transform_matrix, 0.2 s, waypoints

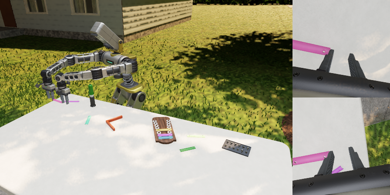R 596 -189 82, 1 -2 -100, 31 -95 2, 39. L 543 -28 80, 0 1 -100, -32 95 2, 39. Base. Camera 1077 1545 835, -60 -67 -43, -74 67 -2
right matrix: 0.950 0.312 0.007 0.596 0.312 -0.950 -0.017 -0.189 0.002 0.018 -1.000 0.082; gripper: 0.039
left matrix: -0.947 -0.321 -0.004 0.543 -0.321 0.947 0.015 -0.028 -0.001 0.015 -1.000 0.080; gripper: 0.039
base: 0.000 0.000 0.000

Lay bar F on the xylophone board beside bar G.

right matrix: 0.947 0.322 -0.001 0.594 0.322 -0.947 -0.002 -0.182 -0.002 0.002 -1.000 0.130; gripper: 0.040
left matrix: -0.947 -0.320 0.000 0.543 -0.320 0.947 -0.002 -0.033 0.001 -0.002 -1.000 0.130; gripper: 0.040
